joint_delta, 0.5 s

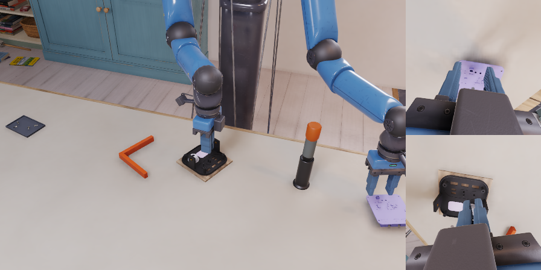R joints -33 21 80 0 -100 -52, 490 48 94, 0 0 -100, 100 -9 0, 8. L joints 39 21 71 -2 -89 159, 463 533 49, 2 6 -100, -30 95 5, 42. Torso joints 716. Base. Camera 1292 293 807, -74 -24 -62, -31 95 0

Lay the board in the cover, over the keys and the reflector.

R500500500500500500501 L499500495500504502499 B500500500
